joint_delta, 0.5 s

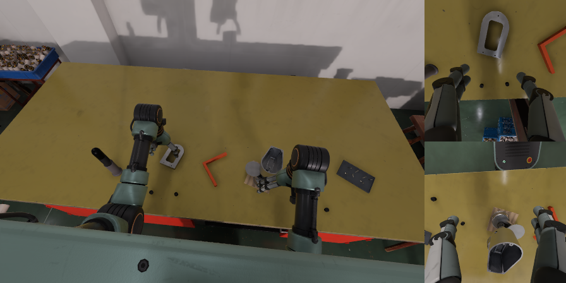R joints -7 -7 120 -7 -113 -94, 364 -214 190, 0 0 -100, 0 100 0, 126, tips 0 -75 146, 12 74 147, -12 74 147. L joints 14 1 91 1 -105 85, 488 242 161, -1 0 -100, -9 -100 0, 86, tips 0 49 152, 12 -54 152, -12 -54 152. Torso joints 862. Base. Camera 122 7 850, 54 5 -84, 10 -100 0

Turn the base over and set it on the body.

R500500500500500500500 L598500225498682404522t500517494i500490495m500490495 B500500500
